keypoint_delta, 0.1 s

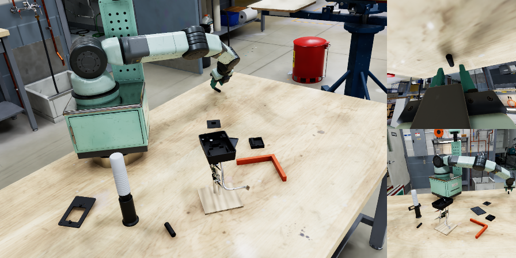R 57 686 1663, -25 77 59, -88 7 -46, 38. Camera 727, -4 49 87, 100 9 0

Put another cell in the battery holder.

R499510502497500499505499503
